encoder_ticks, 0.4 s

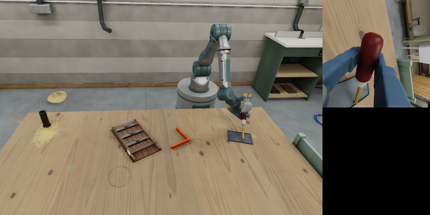R joints 0 29 117 63 56 -14, 505 183 860, 0 74 -68, 56 56 61, 32. Torso joints 55. Base. Camera 1516 -536 1654, -82 13 -56, 13 99 3
2048,2375,3380,2761,2688,1894,32,55,0,0,2048

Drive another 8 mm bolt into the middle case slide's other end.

2051,2377,3381,2759,2689,1889,23,55,0,0,2048
